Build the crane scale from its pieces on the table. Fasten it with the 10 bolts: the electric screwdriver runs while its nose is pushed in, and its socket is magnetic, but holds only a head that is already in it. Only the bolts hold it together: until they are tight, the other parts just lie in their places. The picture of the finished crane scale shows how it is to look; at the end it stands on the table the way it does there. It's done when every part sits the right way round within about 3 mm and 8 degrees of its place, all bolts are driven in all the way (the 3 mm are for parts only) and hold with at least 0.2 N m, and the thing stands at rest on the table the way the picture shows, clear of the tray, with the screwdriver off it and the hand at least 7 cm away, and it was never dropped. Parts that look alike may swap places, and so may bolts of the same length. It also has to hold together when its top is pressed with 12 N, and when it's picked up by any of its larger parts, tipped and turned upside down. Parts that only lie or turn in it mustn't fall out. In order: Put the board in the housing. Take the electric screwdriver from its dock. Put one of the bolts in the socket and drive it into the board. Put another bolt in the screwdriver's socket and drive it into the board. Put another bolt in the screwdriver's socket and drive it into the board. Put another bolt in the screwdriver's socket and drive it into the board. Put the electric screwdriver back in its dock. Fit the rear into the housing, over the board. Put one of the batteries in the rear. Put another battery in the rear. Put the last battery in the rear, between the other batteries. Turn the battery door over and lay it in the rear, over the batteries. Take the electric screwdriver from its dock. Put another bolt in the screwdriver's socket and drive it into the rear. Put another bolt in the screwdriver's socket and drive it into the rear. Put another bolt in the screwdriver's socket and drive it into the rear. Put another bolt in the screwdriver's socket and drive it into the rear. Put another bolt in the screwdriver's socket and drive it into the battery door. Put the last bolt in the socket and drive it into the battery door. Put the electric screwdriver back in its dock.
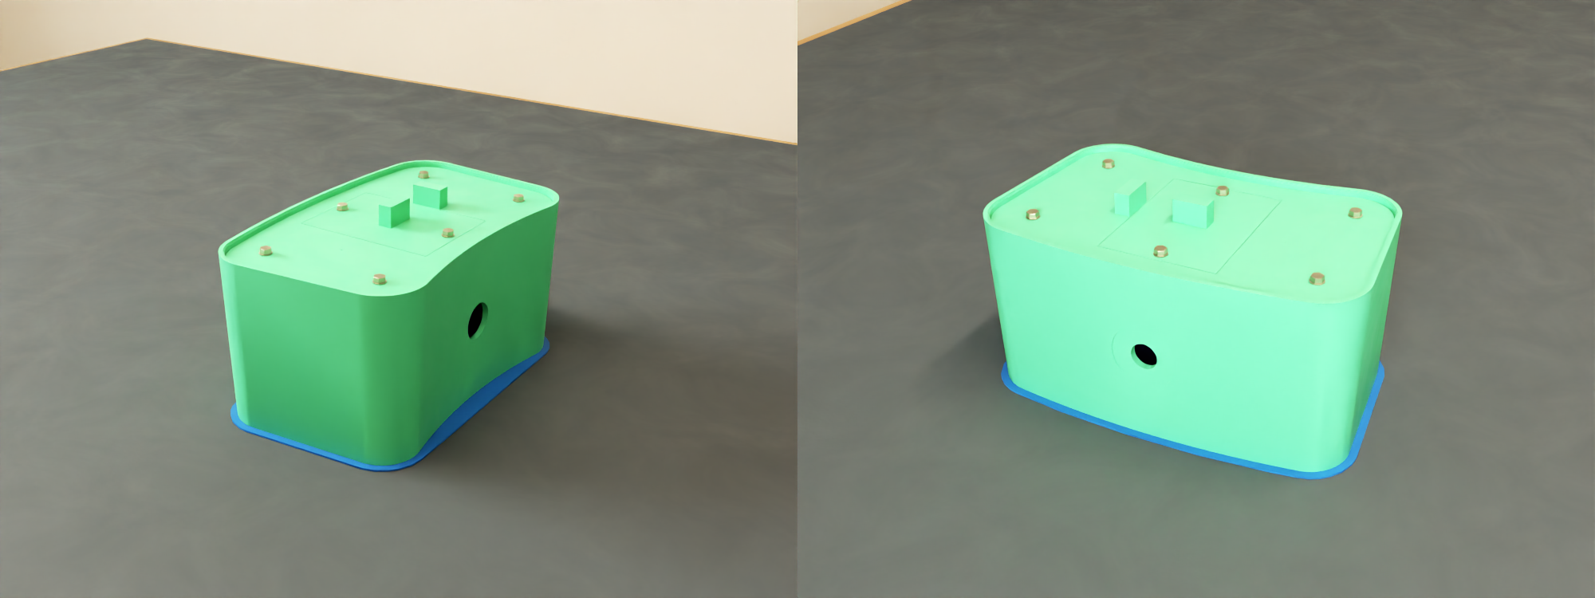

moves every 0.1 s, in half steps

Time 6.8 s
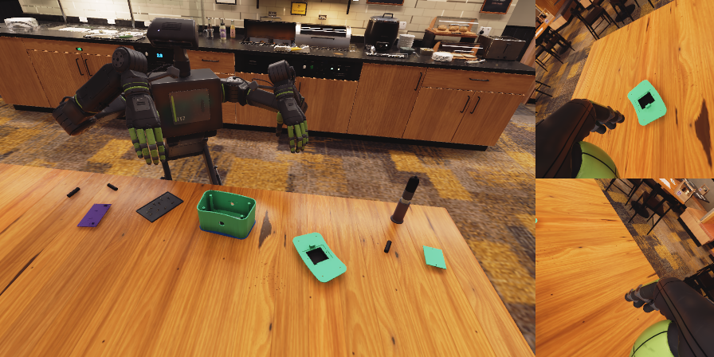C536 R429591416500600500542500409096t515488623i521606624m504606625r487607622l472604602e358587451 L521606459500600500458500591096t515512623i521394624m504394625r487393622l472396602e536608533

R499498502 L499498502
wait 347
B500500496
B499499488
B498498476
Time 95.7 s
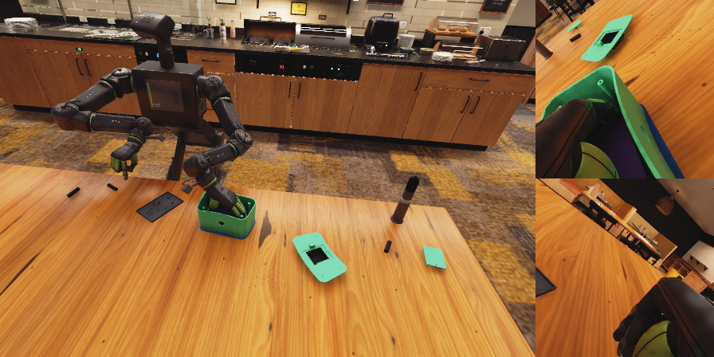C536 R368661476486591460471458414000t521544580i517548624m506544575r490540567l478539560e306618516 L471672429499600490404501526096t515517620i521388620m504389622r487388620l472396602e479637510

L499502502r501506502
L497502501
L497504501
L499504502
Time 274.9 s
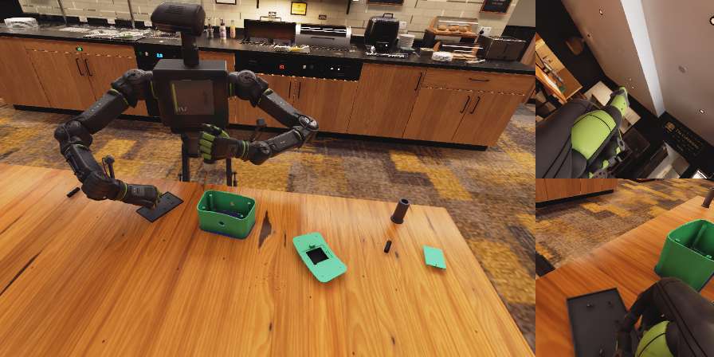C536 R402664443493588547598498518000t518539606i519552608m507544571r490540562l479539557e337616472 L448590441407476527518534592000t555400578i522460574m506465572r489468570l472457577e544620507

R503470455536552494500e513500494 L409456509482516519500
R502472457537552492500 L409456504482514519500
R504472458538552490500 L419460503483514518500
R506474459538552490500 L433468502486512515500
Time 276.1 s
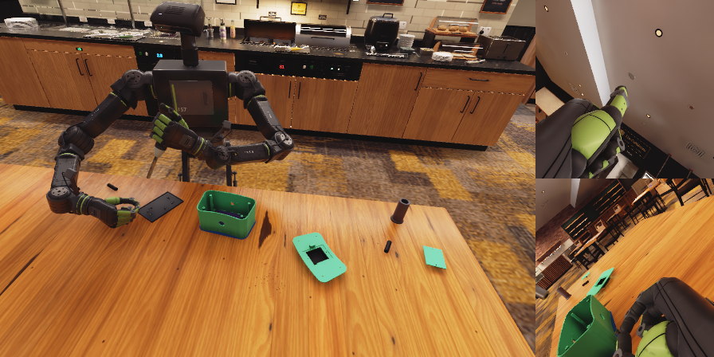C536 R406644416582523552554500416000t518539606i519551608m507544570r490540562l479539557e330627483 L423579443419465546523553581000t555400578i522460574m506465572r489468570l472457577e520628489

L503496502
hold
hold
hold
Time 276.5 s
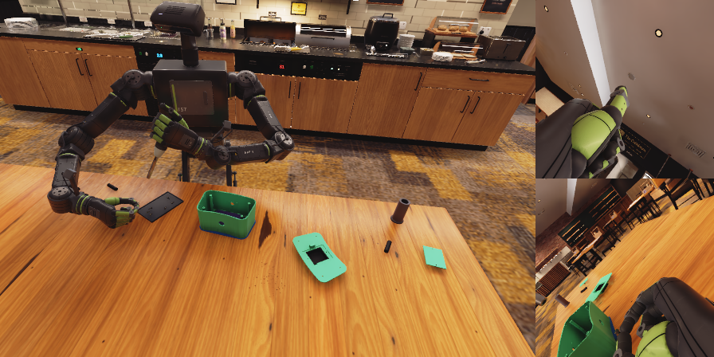C536 R406644416583521551552501415000t518539606i519551608m507544570r490540562l479539557e329627483 L423579443419465546523553581000t555400578i522460574m506465572r489468570l472457577e520628489

hold
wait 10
R508484507496504507500t500504498i501497498
R515464514486508515500t500507496i501494496m500500498r500501498l500501498
R521446519481512521500t501510495i502492495m500500497r500500497l501501498
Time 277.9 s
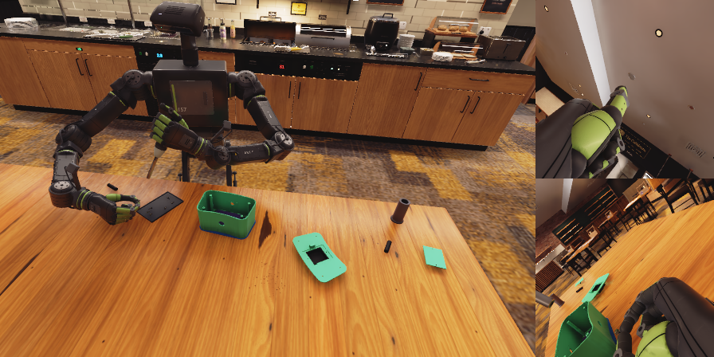C536 R408641417583528548550499413000t517539606i519551608m507544570r490541562l479539556e326625484 L423579443419465546523553581000t555400578i522460574m506465572r489468570l472457577e520628489

R523440523479514524500m500500497r500500497l501501498
R523440523479514524500i502491495m500500497r500500497l500501498
R523444520480514523500m500500497l500500498
R519458516485512517500m500500497r500501498l500500498
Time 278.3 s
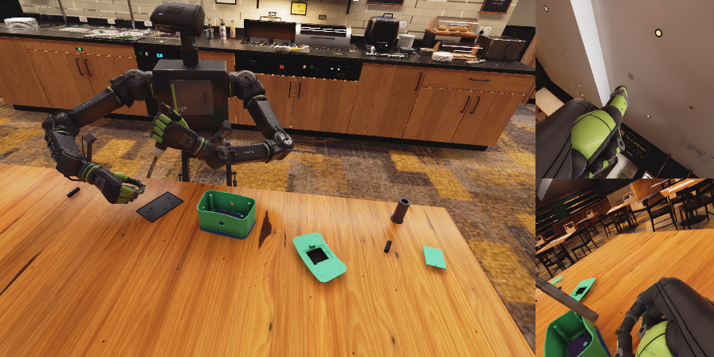C536 R413630421581549533541493409000t517539606i519551608m507544566r490541558l479541553e317613487 L423579443419465546523553581000t555400578i522460574m506465572r489468570l472457577e520628489

R508478510m500500497r500501498l500501498
Rm500501498
Rr499501499
Rr499501499l500500499
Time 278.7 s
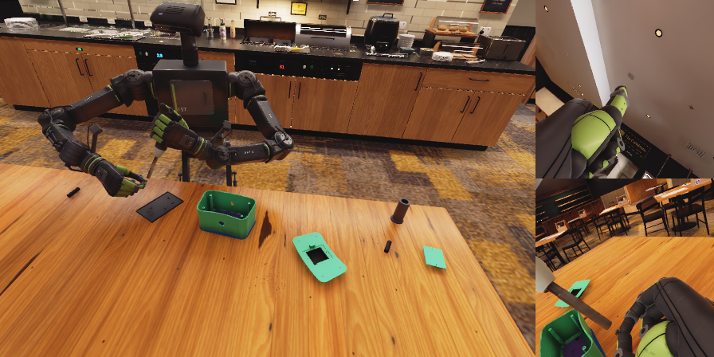C536 R413627421580553529539492408000t517539606i519551608m507545563r490542557l478542552e316611487 L423579443419465546523553581000t555400578i522460574m506465572r489468570l472457577e520628489

hold
Rr500501499
hold
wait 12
R505494503503508502500
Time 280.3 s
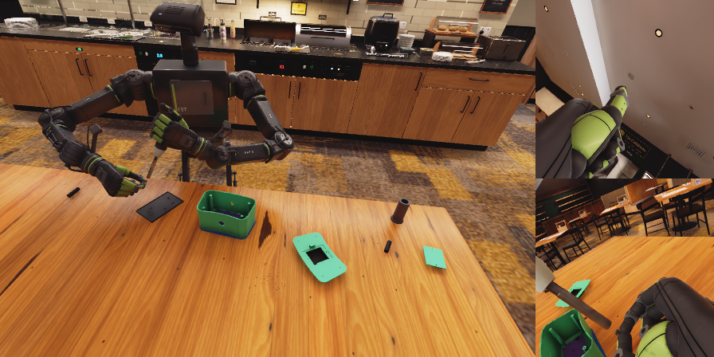C536 R414627421580552529538493408000t517539606i519551608m507545563r490543556l478541551e316611487 L423579443419465546523553581000t555400578i522460574m506465572r489468570l472457577e520628489

R510490506511520502500
R510486506512520500500
R509488505504510500500
R504492505
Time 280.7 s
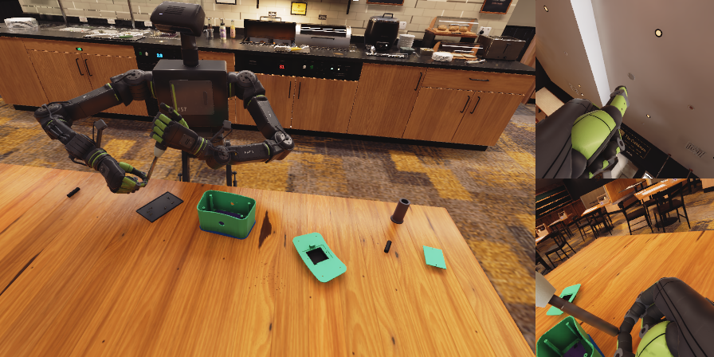C536 R415625422583551523528498404000t517539606i519551608m507545563r490543556l478541551e314606488 L423579443419465546523554581000t555400578i522460574m506465572r489468570l472457577e520628489

R500494504
R496494502499500497500
R496494502500498493500
R501496503500496488500
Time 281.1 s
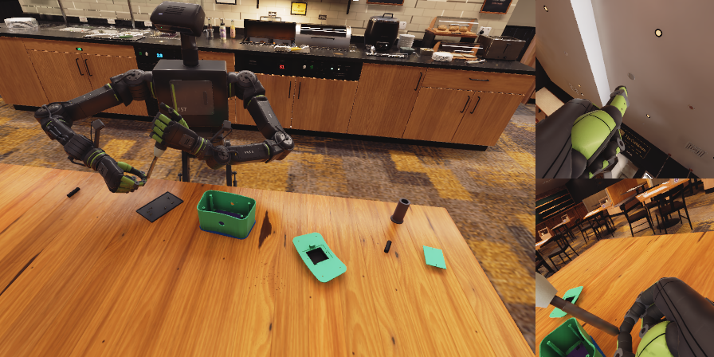C536 R414625422584548524529497404000t517539606i519551608m507545563r490543556l478541551e314607489 L423578443419465547523554581000t555400578i522460574m506465572r489468570l472457577e520628489

R506500501500494481500 Lm500498496
R506500501499492474500
R504500500497492473500
R504500500498494480500e514534504
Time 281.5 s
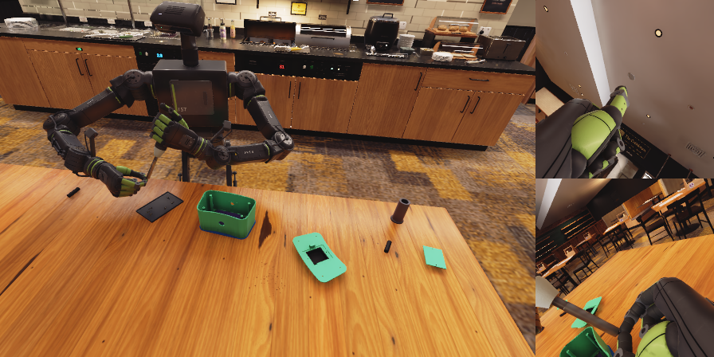C536 R415625422590533528533491406000t517539606i519551608m507545563r490543556l478541551e316617490 L423579443419465546523554581000t555400578i522460574m506465571r489468570l472457577e520628489

R503498502
hold
hold
hold
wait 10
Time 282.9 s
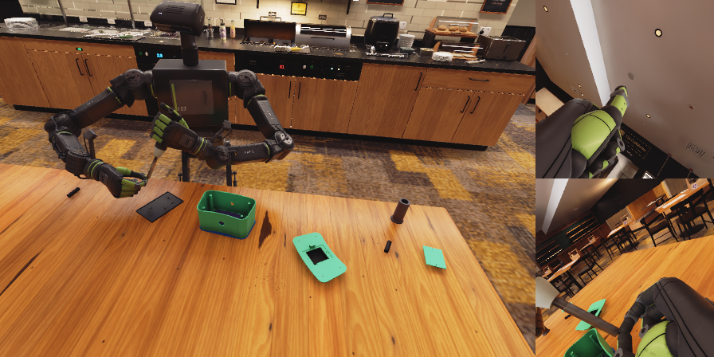C536 R416624422591531529533490406000t517539606i519551608m507545563r490543556l478541551e317618490 L423579443419465546523554581000t555400578i522460574m506465571r489468570l472457577e520627489

Rt502508495i502492494
R501498503t501506497i501494496 L502496504500500500500
R501500503t501505497i501496497
R499502502t501504498
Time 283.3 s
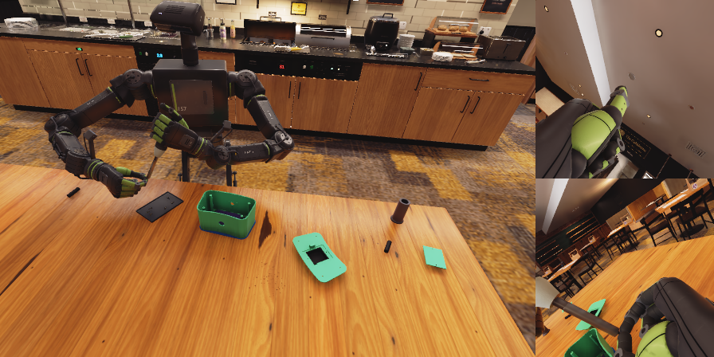C536 R415625422591531529533490406000t517539606i519551608m507545563r490543556l478541551e317618490 L423579443419465546523553581000t555400578i522460574m506465571r489468570l472457577e520627489

R496506500t501503498i501497498m500500501r500500501l501500501
R492514498t500502498m500500502r500499502l501500502
R493516496i500498498m500499503r500499503l501499502
Rt500502499l500499502
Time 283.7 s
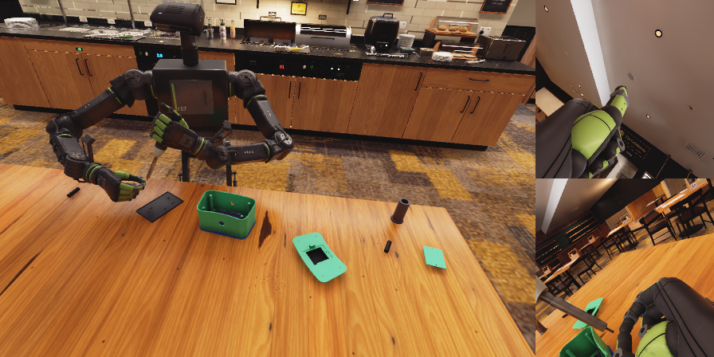C536 R414628421591531529533490406000t518539606i520550607m507544565r490542558l479541552e317619491 L423578443419465546523553581000t555400578i522460574m506465571r489468570l472457577e520627489

R501500503m500499503r500499502l500499502
Ri500499500r500499502
R502498504m500500502l501500502
Rr500500502
Rm499500502
hold
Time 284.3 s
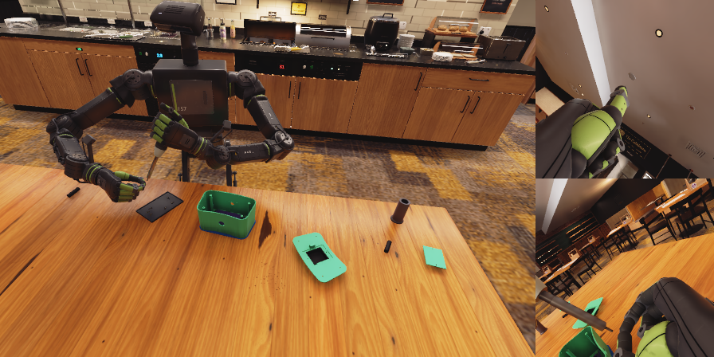C536 R414628421591531529533490406000t518540606i519550607m507543568r490541561l479540555e317620491 L423578443419465546523553581000t555400578i522460574m506465571r489468570l472457577e520627489

Rl500499501
hold
hold
hold
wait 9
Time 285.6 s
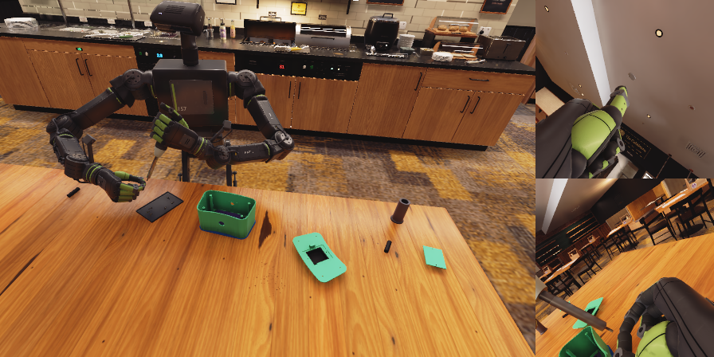C536 R414628421591531529533490406000t518540606i519550607m506543569r490541562l479539556e317620491 L423578443419465546523553581000t555400578i522460574m506465571r489468570l472457577e520627489

hold
hold
hold
hold
hold
Rr500500501
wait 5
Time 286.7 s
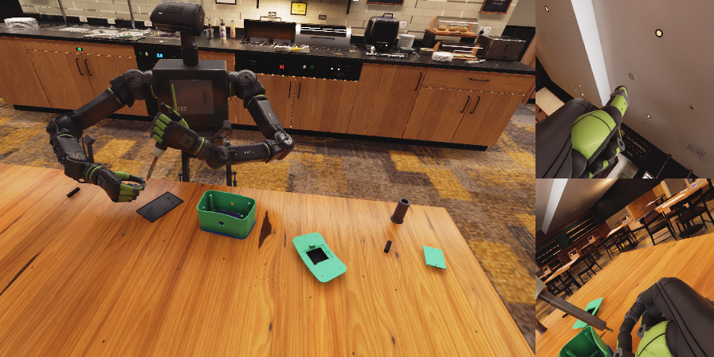C536 R414628421591531529533490406000t518540606i519550607m506543569r490541563l479539556e317620491 L423578443419465546523553581000t555400578i522460574m506465571r489468570l472457577e520627489

hold
hold
hold
hold
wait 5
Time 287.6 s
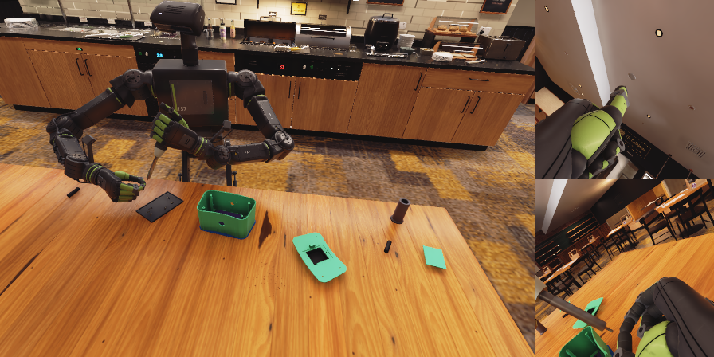C536 R414628421591531529533490406000t518540606i519550607m506543569r490541563l479539556e317620491 L423578443419465546523553581000t555400578i522460574m506465571r489468570l472457577e520627489

hold
hold
hold
hold
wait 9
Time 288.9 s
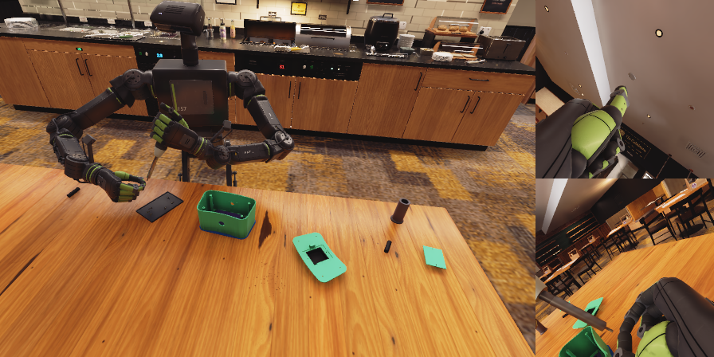C536 R414628421591531529533490406000t518540606i519550607m506543569r490541563l479539556e317620491 L423578443419465546523553581000t555400578i522460574m506465571r489468570l472457577e520627489

hold
hold
hold
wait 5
R502498504
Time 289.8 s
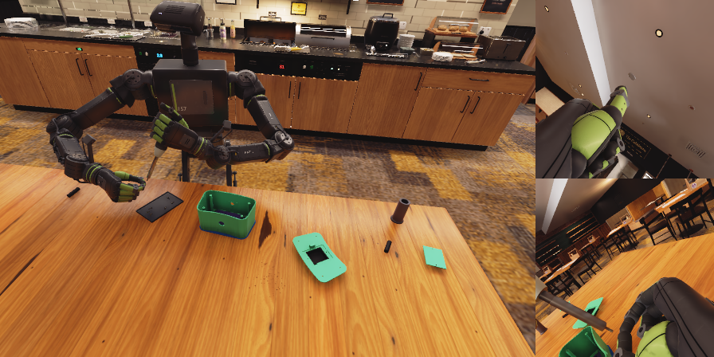C536 R414628421591531529533490406000t518540606i519550607m506543569r490541563l479539556e317620491 L423578443419465546523553581000t555400578i522460574m506465571r489468570l472457577e520627489

R511508521502502513500 L516496505501498494500
R520518537504506525500 L532498505505498487500
R524520547502510532500 L544514500511498481500
R525524552501510533500 L545534494514496476500
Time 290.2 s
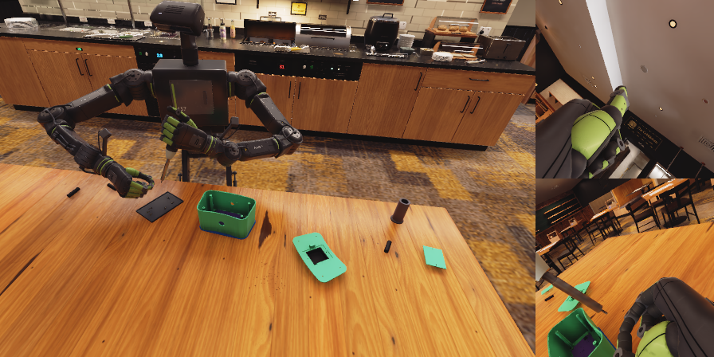C536 R418633429585547525529498404000t518540606i519550607m506543569r490541563l479539556e313611491 L430582442414471543527545585000t555400578i522460574m506465571r489468570l472457577e528623492

R521524552502508532500e491432488 L546540490515494474500
R518522548503508530500 L541540489515496474500
R520524549503510530500 L541540489515496474500
R523526548504510533500 L543542490516496472500
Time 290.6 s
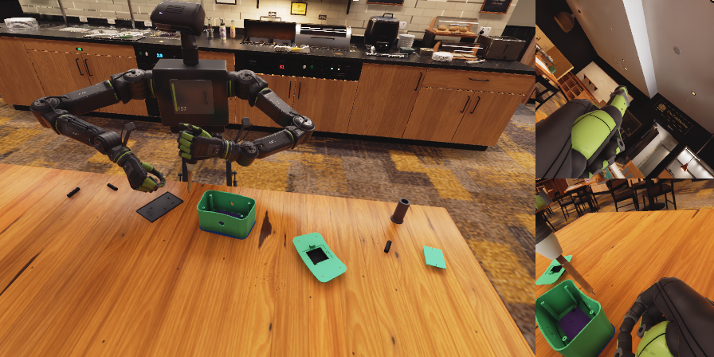C536 R422640440573565521523507403000t518540606i519550607m506543569r490541563l479539556e313601489 L439592439408483536531527591000t555400578i522460574m506465571r489468570l472457577e539614498

R524528549503510534500 L541552494515496474500
R526528550503510534500 L534568494511498478500
R528528551504510533500 L522582494506498485500
R526526550504510533500e554504448 L509588496
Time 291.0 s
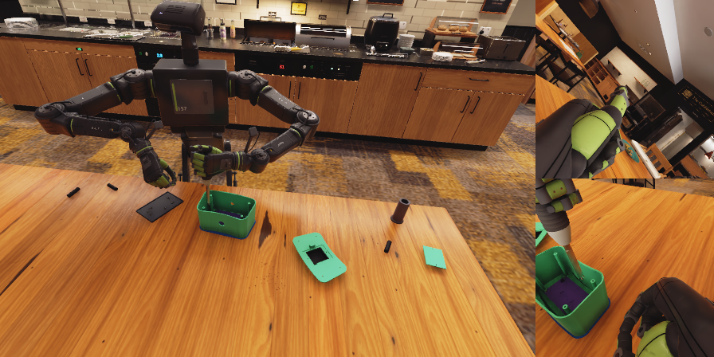C536 R427647450556581519513514402000t518540606i519550607m506543569r490541563l479539556e319604481 L445609437406492533532515594000t555400578i522460574m506465571r489468570l472457577e544610502

R526528550503510534500 L500584500
R525530552503510534500 L498570503499502497500
R521532547504508533500 L500542504
R518532536505508531500 L501516503
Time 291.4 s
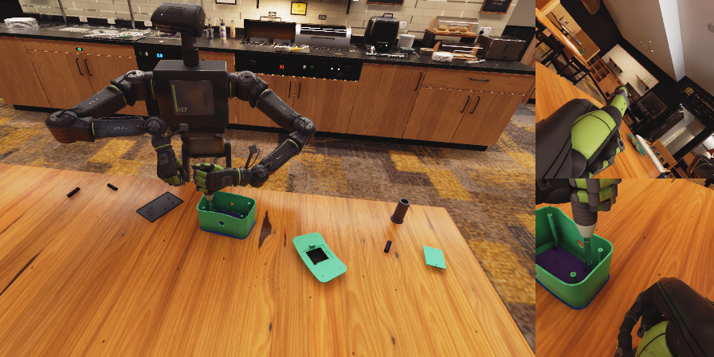C536 R431653459539591517503518402000t518540606i519550607m506543569r490541563l479539556e335605470 L445622437406493534533515593000t555400578i522460574m506465571r489468570l472457577e542618502

R512524523505506524500
hold
R498500503 L496496502
hold
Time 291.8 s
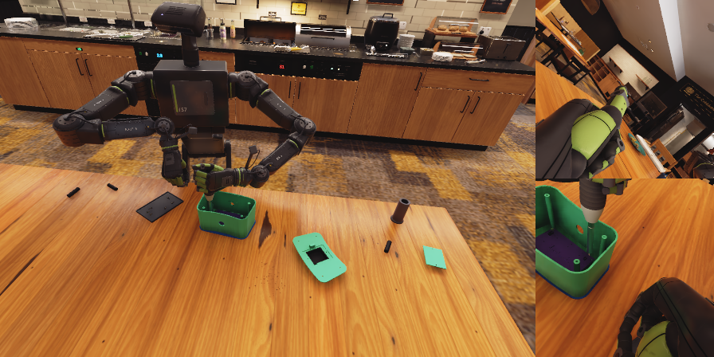C536 R432657462530594518498520402000t518540606i519550607m506543569r490541563l479539556e342606466 L445622437406493534533515593000t555400578i522460574m506465571r489468570l472457577e542618502

hold
hold
hold
hold
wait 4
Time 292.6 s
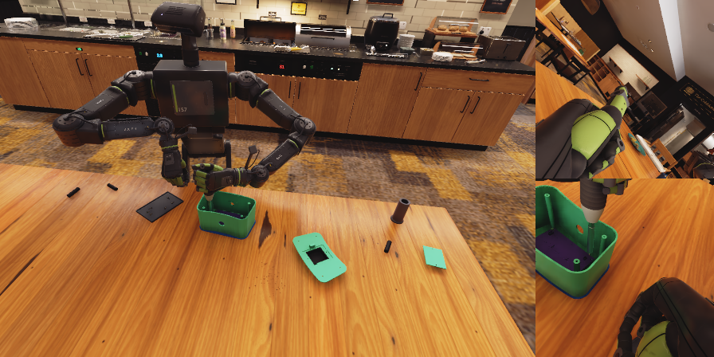C536 R432657462530594518498520402000t518540606i519550607m506543569r490541563l479539556e342606466 L445622437406493534533515593000t555400578i522460574m506465571r489468570l472457577e542618502

hold
hold
hold
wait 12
L498498503
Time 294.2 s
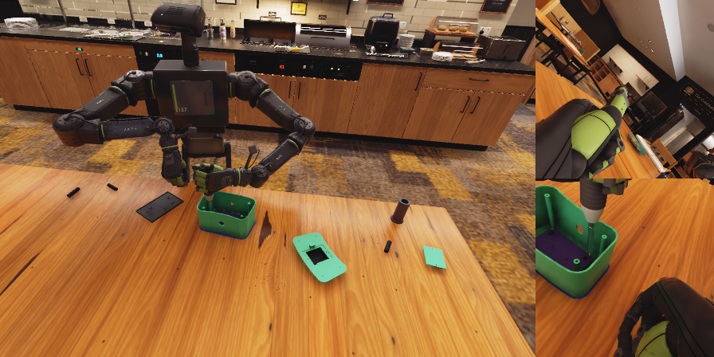C536 R432657462530594518498520402000t518540606i519550607m506543569r490541563l479539556e342606466 L445622437406493534533515593000t555400578i522460574m506465571r489468570l472457577e542618502

L495500504
L494504506
L493504508
L493504508
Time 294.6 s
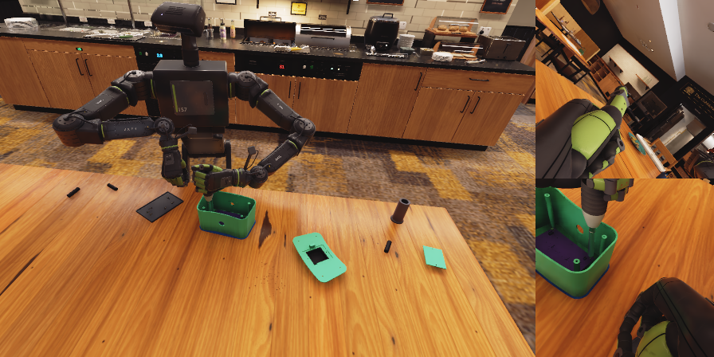C536 R432657462530594518498520402000t518540606i519550607m506543569r490541563l479539556e342606466 L444624438406493534533515593000t555400578i522460574m506465571r489468570l472457577e542619503

L495504504
L498504499
L501502498
L500502500
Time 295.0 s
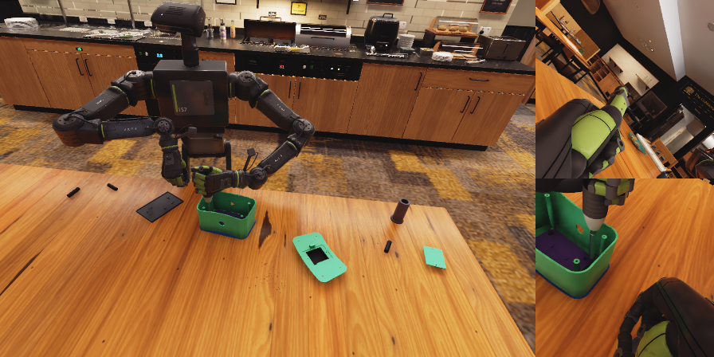C536 R432657462530594518498520402000t518540606i519550607m506543569r490541563l479539556e342606466 L444625438406493534533515593000t555400578i522460574m506465571r489468570l472457577e541619502

L500502500
L499500502
L499496502
hold
hold
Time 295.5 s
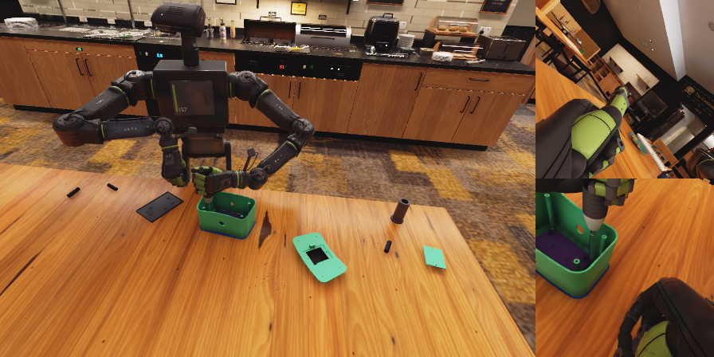C536 R432657462530594518498520402000t518540606i519550607m506543569r490541563l479539556e342606466 L444625438406493534533515593000t555400578i522460574m506465571r489468570l472457577e541619502

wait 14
L499498502
hold
L499498502
L498498499
L500498500
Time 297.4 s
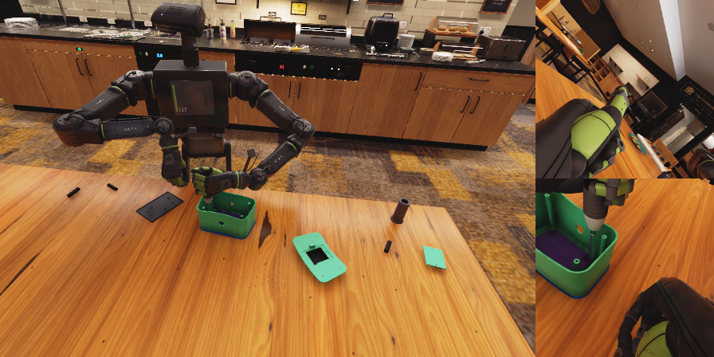C536 R432657462530594518498520402000t518540606i519550607m506543569r490541563l479539556e342606466 L444625437406493534533515593000t555400578i522460574m506465571r489468570l472457577e541620502

L501498503
L500498504
L499498506
L497498505
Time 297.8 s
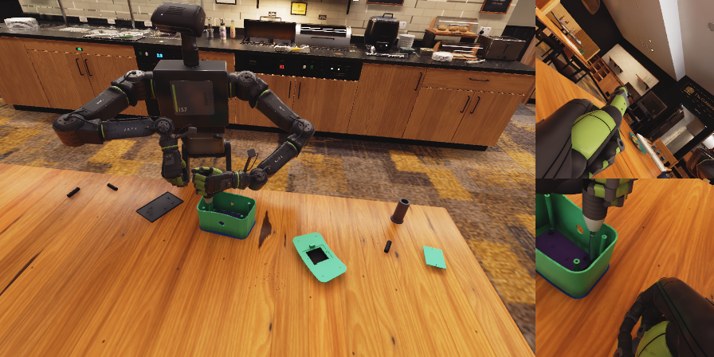C536 R432657462530594518498520402000t518540606i519550607m506543569r490541563l479539556e342606466 L444626438406493534533515593000t555400578i522460574m506465571r489468570l472457577e541620502

L496498502
L495498501
L497498501
hold
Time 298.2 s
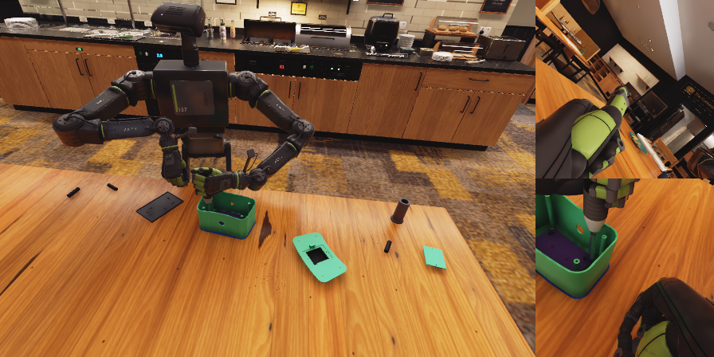C536 R432657462530594518498520402000t518540606i519550607m506543569r490541563l479539556e342606466 L444626438406493534533515593000t555400578i522460574m506465571r489468570l472457577e541620502

L499498502
L501500503
hold
hold
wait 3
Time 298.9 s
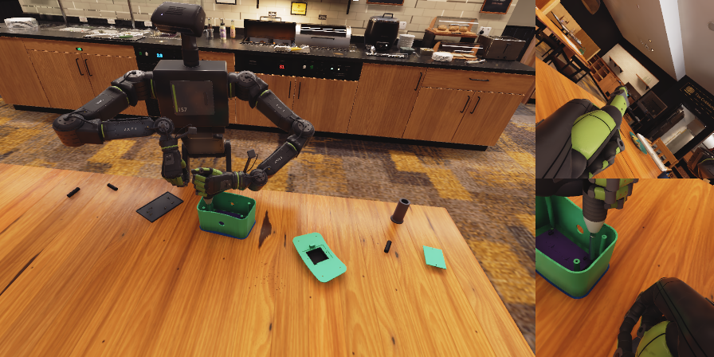C536 R432657462530594518498520402000t518540606i519550607m506543569r490541563l479539556e342606466 L444626438406493534533515593000t555400578i522460574m506465571r489468570l472457577e541620502

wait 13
L499500502
L499506502500500500500
L499510502
L499512502502498501500
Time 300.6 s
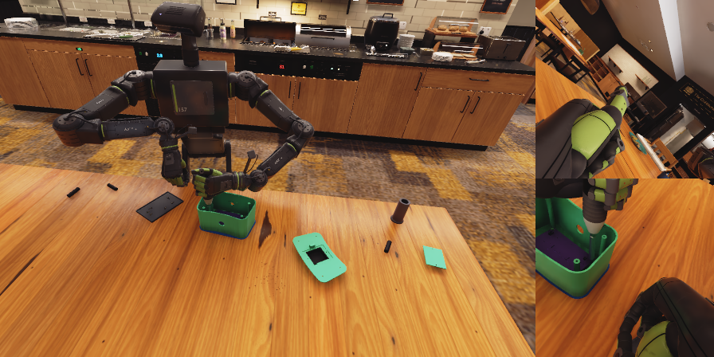C536 R432657462530594518498520402000t518540606i519550607m506543569r490541563l479539556e342606466 L444627438406493534533516593000t555400578i522460574m506465571r489468570l472457577e540621502

L497510501
L499508502503500502500
L499508502
L499508502502500504500
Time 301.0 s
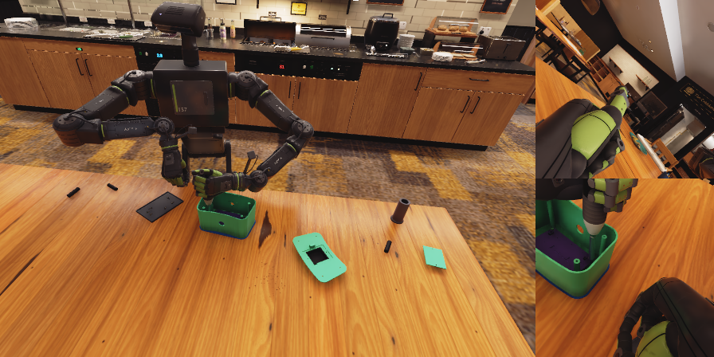C536 R432657462530594518498520402000t518540606i519550607m506543569r490541563l479539556e342606466 L444627438406493534532516593000t555400578i522460574m506465571r489468570l472457577e540621502

hold
hold
hold
hold
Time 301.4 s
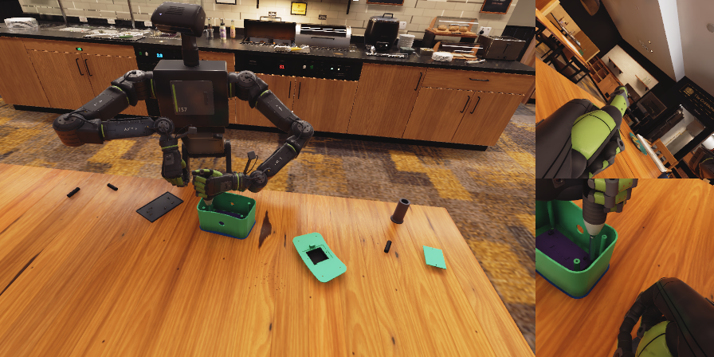C536 R432657462530594518498520402000t518540606i519550607m506543569r490541563l479539556e342606466 L444628438406492534532516593000t555400578i522460574m506465571r489468570l472457577e540621502

L497508501
hold
L499508502
hold
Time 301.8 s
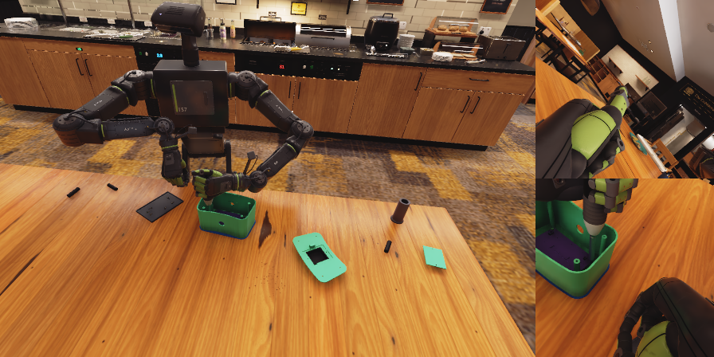C536 R432657462530594518498520402000t518540606i519550607m506543569r490541563l479539556e342606466 L444628437406492534532516593000t555400578i522460574m506465571r489468570l472457577e540621502

L499508502
hold
L498510503
hold
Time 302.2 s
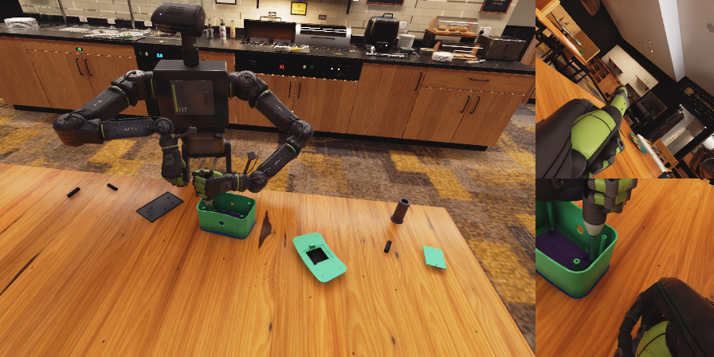C536 R432657462530594518498520402000t518540606i519550607m506543569r490541563l479539556e342606466 L444628438406492534532516593000t555400578i522460574m506465571r489468570l472457577e540621502

hold
hold
hold
hold
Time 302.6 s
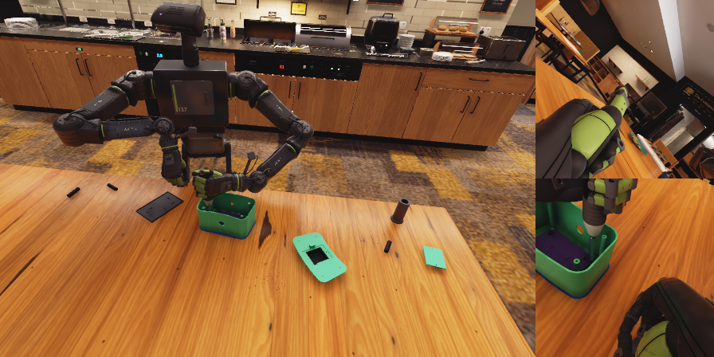C536 R432657462530594518498520402000t518540606i519550607m506543569r490541563l479539556e342606466 L444628438406493534532516593000t555400578i522460574m506465571r489468570l472457577e540622502

hold
L499510502
hold
hold
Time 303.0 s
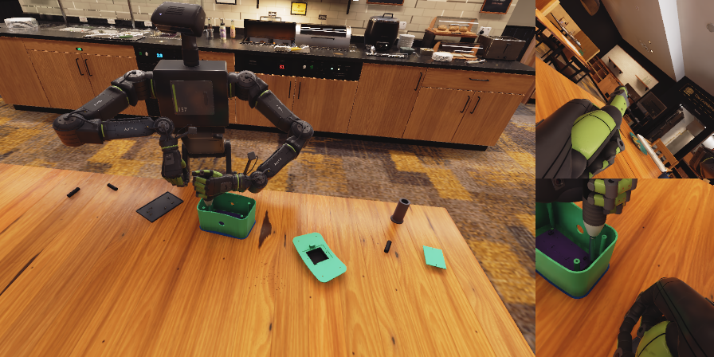C536 R432657462530594518498520402000t518540606i519550607m506543569r490541563l479539556e342606466 L444628438406492534532516593000t555400578i522460574m506465571r489468570l472457577e540622502

hold
hold
hold
hold
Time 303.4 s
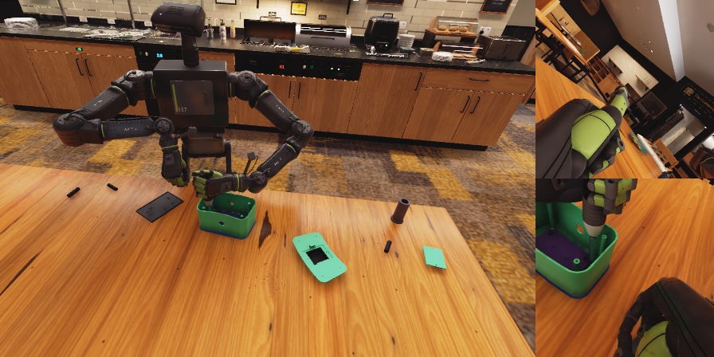C536 R432657462530594518498520402000t518540606i519550607m506543569r490541563l479539556e342606466 L444628438406492534532516593000t555400578i522460574m506465571r489468570l472457577e540622502

hold
L497510501
hold
hold
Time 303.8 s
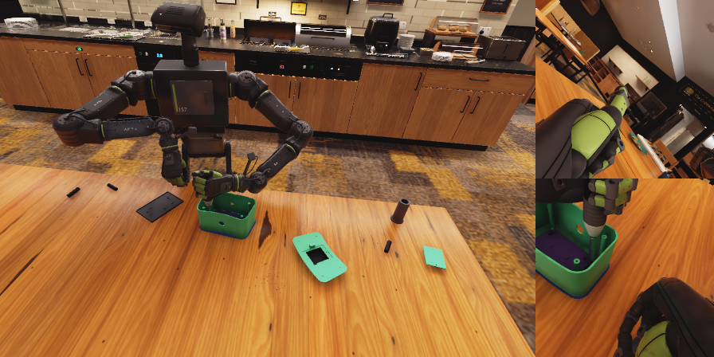C536 R432657462530594518498520402000t518540606i519550607m506543569r490541563l479539556e342606466 L444629437406492534532516593000t555400578i522460574m506465571r489468570l472457577e540622502

hold
hold
hold
hold
